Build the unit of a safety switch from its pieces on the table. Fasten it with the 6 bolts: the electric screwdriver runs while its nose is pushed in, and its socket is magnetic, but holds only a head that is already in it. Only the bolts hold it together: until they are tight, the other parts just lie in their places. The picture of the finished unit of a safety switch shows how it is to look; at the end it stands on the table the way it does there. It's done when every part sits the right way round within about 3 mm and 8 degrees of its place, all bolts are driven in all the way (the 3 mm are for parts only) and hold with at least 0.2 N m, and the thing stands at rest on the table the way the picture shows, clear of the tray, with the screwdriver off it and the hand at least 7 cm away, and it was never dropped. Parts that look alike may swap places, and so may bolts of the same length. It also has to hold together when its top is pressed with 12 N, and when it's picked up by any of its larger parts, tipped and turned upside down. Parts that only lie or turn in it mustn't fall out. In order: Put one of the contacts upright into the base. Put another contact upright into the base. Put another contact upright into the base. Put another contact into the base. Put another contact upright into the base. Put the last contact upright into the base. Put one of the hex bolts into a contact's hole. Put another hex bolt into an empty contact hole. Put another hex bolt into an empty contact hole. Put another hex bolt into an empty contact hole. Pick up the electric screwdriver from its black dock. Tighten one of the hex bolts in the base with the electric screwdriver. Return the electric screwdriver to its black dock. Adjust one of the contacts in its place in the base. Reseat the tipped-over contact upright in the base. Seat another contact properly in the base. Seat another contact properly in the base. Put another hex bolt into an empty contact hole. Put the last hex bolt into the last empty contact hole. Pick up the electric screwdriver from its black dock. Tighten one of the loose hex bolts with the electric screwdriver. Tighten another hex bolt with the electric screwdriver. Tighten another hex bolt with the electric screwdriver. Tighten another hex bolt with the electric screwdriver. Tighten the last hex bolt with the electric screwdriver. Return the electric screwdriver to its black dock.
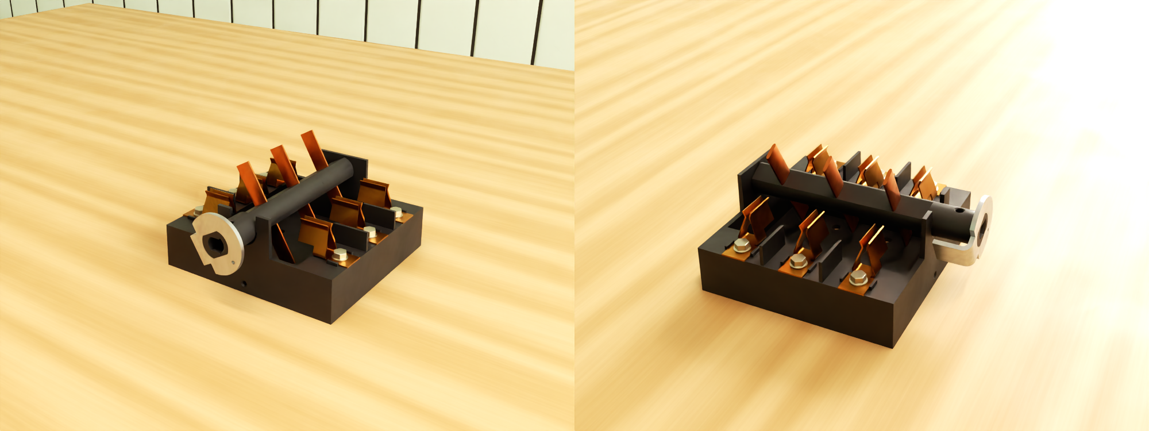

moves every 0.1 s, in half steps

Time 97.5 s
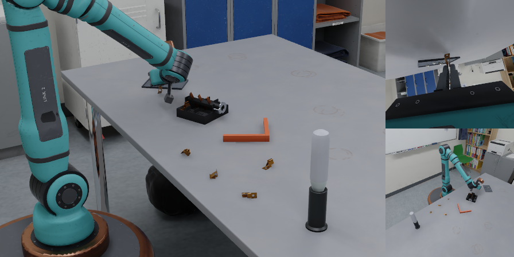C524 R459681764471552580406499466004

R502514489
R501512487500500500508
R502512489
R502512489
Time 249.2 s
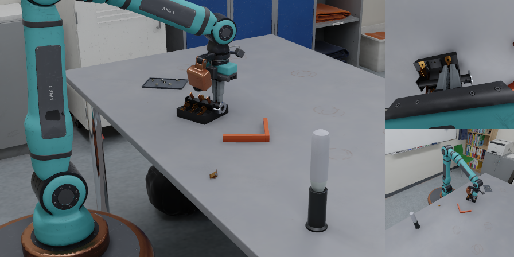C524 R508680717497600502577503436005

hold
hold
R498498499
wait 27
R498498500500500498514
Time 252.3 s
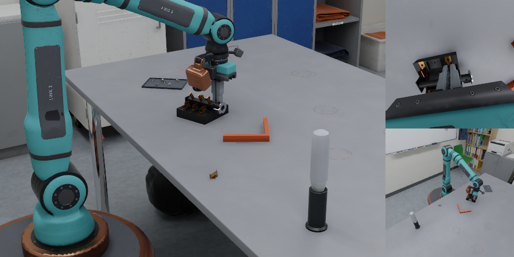C524 R508680717499600501577502436005

R498498500500500498505
hold
R498498499
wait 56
R498496500
R498490499
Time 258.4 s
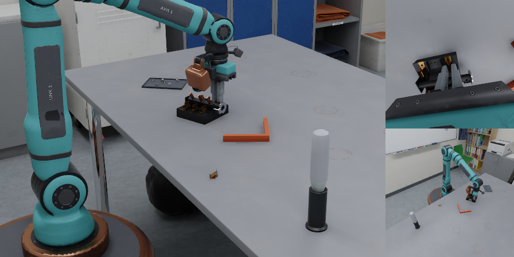C524 R508680717499600501577501436009

R498480499
R498462492500502500500
R499444486500504500504
R496434468503508497500
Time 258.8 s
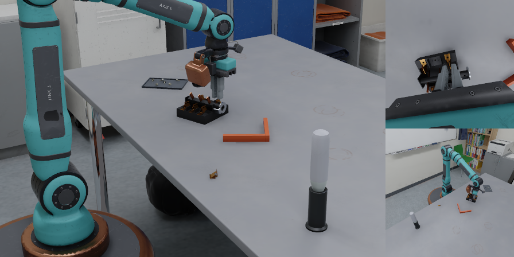C524 R508677717499600501577501436009

R494434450505512495503
R490450424506518492500
R491468403508522492500
R489488387510526489500
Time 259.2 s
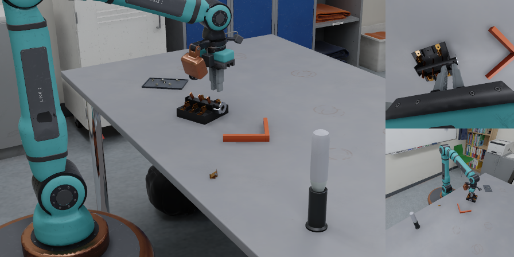C524 R507666705503600505570501429012

R489500381509528487503
R487506380509528487500
R487508380507528488500
R485510380507530486500
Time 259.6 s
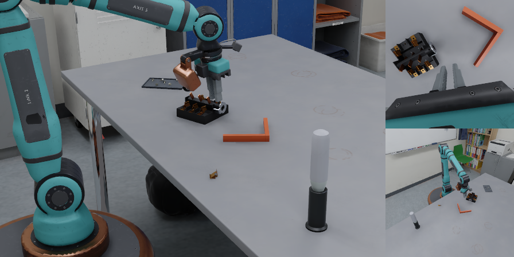C524 R506667688510599509560502420015

R485510380507530486503
R487512380506530484500
R489514379504528485500
R491514379504530485500
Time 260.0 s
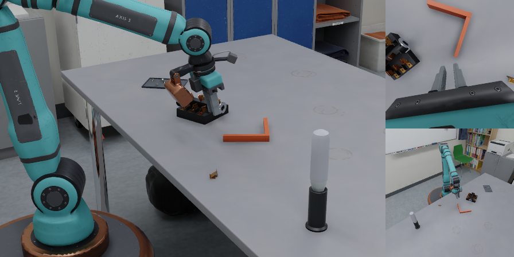C524 R504669664521597512543502410018

R491512379504530485503
R490512377503530485500
R490512373503530485500
R490510373503530485500
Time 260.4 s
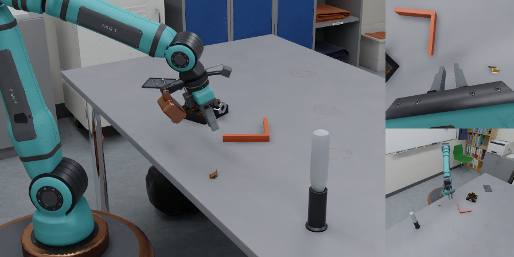C524 R503671644532594510527502404021

R490512375501530485503
R489518379501528485500
R490526385499528486500
R491532397499524486500
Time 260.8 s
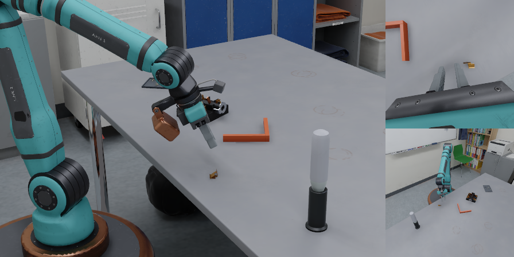C524 R501674623541591506510502401024

R493536413497520488500
R495532435498516492500
R495526456499512494504
R496516476
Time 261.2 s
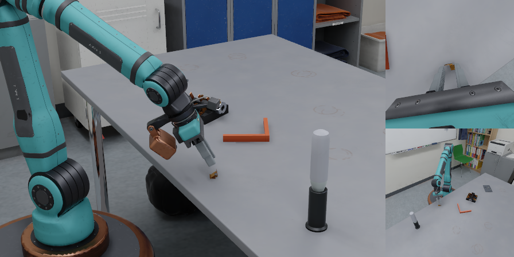C524 R500680611546589501500501400024

hold
R500500498500500500497
hold
hold
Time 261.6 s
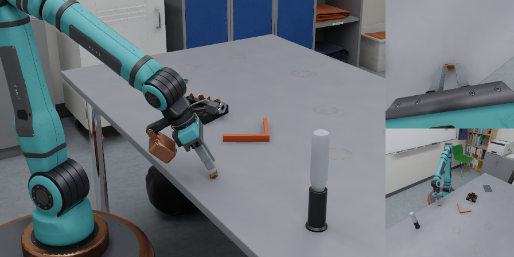C524 R500681609547588500499501400025

R498498499
hold
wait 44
R500506500
R500516500
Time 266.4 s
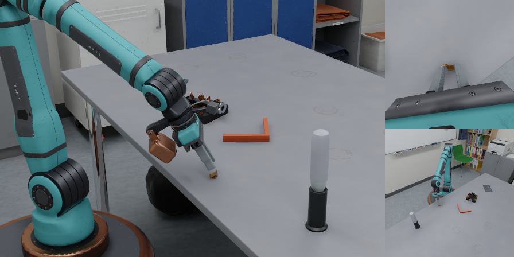C524 R500682609547588500499501400025

R500530500500502500500
R498538500
R498534499
R498522499
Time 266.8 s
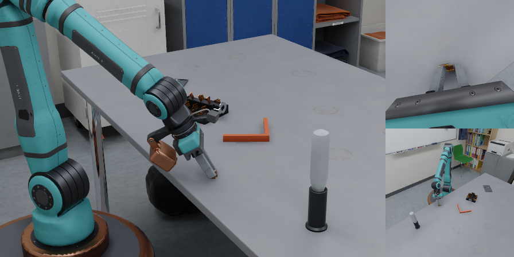C524 R500687609547588500498501400025

R500510498
hold
hold
R498498500500500500497
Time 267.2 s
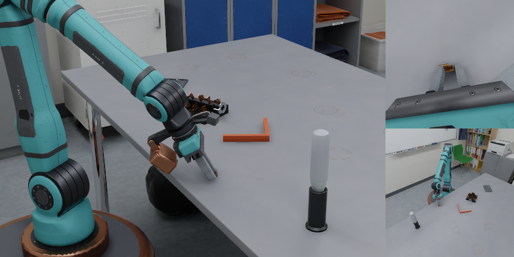C524 R500689609547588500498501400025

hold
R498496499500500500497
hold
R498498499500500500497
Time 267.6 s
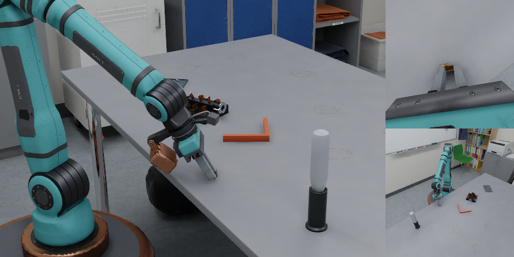C524 R500689609547588500498501400020

hold
R498498500500500500497
hold
hold
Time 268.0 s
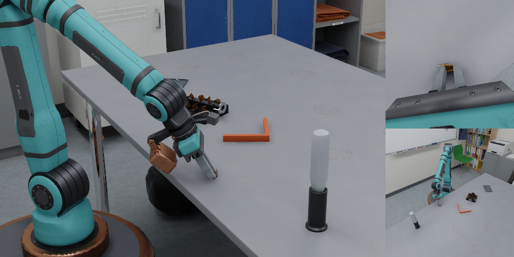C524 R500688609546589500498501400018

hold
R498498499500500500497
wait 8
R500498500
R500492500
R500484502500498502500
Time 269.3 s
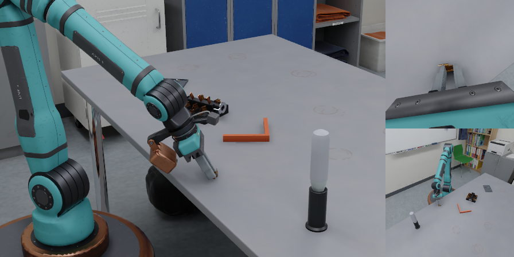C524 R500688609546589500498501400018

R507472511500492510500
R515464519499484521500
R527462533497472538500
R537464540496464550500
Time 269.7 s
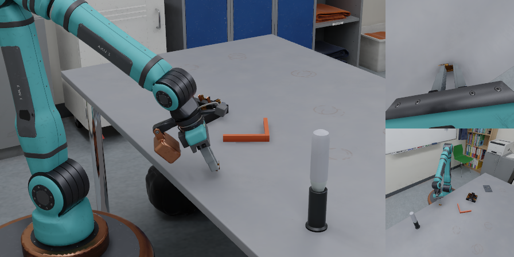C524 R503683612537593502506500400018

R543474549492458560500
R546482553487454563500
R548488554482452562500
R548490554478452563500
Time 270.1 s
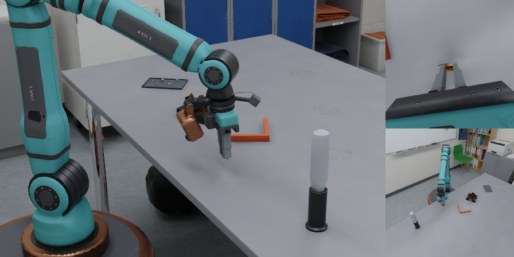C524 R510680621501600500532500405018

R550492554473454560500
R550494554469454559500
R550496554464452556500
R548498552462452555500
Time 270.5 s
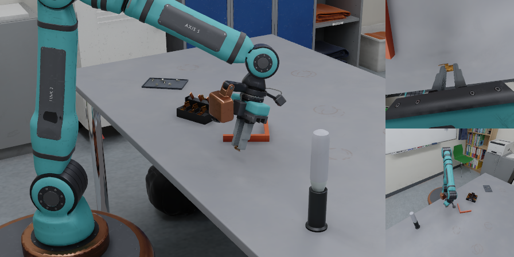C524 R519679631470593479557500418018

R548500554457452552500
R548502552454454548500
R547508550455456542500
R541514543457460535500
